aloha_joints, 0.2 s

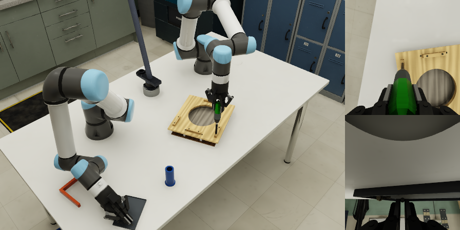R joints -56 38 132 200 41 127, 600 -651 26, 81 15 -57, -19 98 0, 6. L joints 32 25 76 102 89 -43, 555 -50 231, 1 -2 -100, -97 -26 -1, 30. Camera 1286 -1002 1202, -56 51 -65, 69 72 -3
[0.559, 0.442, 1.330, 1.785, 1.562, -0.754, 0.35, -0.969, 0.660, 2.302, 3.485, 0.717, 2.220, 0.07]

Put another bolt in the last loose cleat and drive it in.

[0.559, 0.441, 1.339, 1.794, 1.565, -0.754, 0.22, -0.968, 0.642, 2.304, 3.468, 0.721, 2.221, 0.00]
